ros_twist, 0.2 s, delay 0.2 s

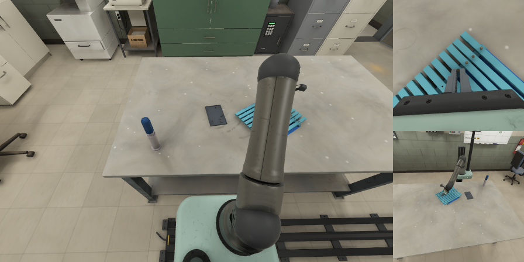R 576 -365 39, -9 -53 -84, -99 15 1, 6. Base. Camera 5 149 674, 57 -1 -82, -2 -100 0

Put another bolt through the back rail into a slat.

twist: {linear: {x: 0.000, y: 0.000, z: 0.000}, angular: {x: 0.00, y: 0.00, z: 0.00}}
gripper: {position: 0.022}
cmd_vel: {linear: {x: 0.000, y: 0.000}, angular: {z: 0.00}}
